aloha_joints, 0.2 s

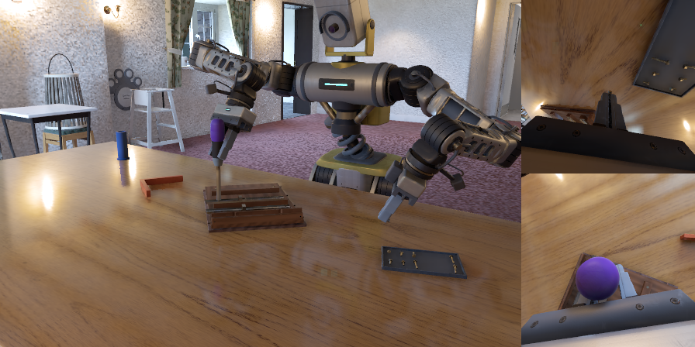R joints 108 27 -106 102 73 -77 89, 525 -97 917, 50 -10 -86, -19 -98 0, 29. L joints 41 57 -30 89 92 -95 -50, 448 307 824, -1 -48 -88, 94 29 -17, 2. Torso joints 312. Base. Camera 1312 636 1151, -77 -59 -26, -61 79 0
[0.712, 0.992, -0.532, 1.555, 1.611, -1.665, -0.881, 0.02, 1.888, 0.467, -1.857, 1.779, 1.276, -1.345, 1.558, 0.26, 0.312, 0.000, 0.000, 0.000]

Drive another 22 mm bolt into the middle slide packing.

[0.673, 0.975, -0.500, 1.566, 1.685, -1.625, -0.573, 0.00, 1.879, 0.468, -1.859, 1.774, 1.279, -1.338, 1.556, 0.00, 0.311, 0.000, 0.000, 0.000]
